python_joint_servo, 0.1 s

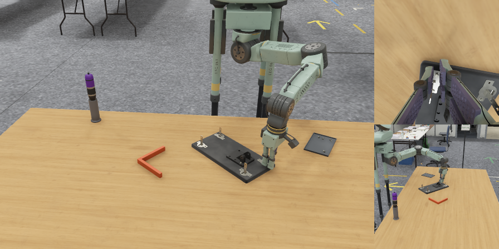R joints -49 101 102 84 -107 -83 94, 775 80 33, -11 -3 -99, 80 -59 -7, 10. Torso joints 620. Base. Camera 1839 -107 788, -86 -9 -50, -10 99 -1
arm.servo_j([-0.864, 1.757, 1.784, 1.470, -1.861, -1.457, 1.648])
arm.gripper.move(0.010)
torso.move(0.620)
base.move(0.000, 0.000, 0.000)

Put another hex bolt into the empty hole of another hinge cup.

arm.servo_j([-0.866, 1.775, 1.759, 1.467, -1.875, -1.484, 1.649])
